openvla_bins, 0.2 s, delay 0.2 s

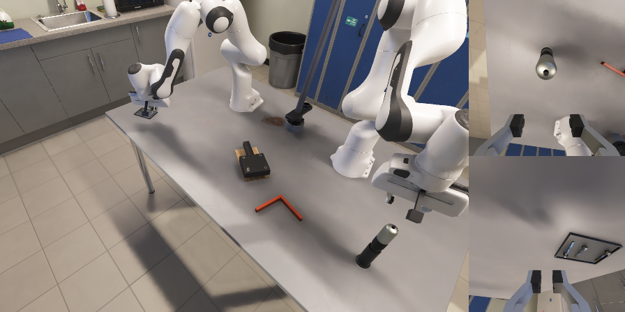R -447 -267 1370, 3 47 88, -99 -9 8, 14. L 467 134 678, -2 72 69, -85 -37 36, 56. Camera 841, 2 -72 -69

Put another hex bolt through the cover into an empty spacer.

113 119 139 137 140 136 74 128 128 128 128 128 128 179
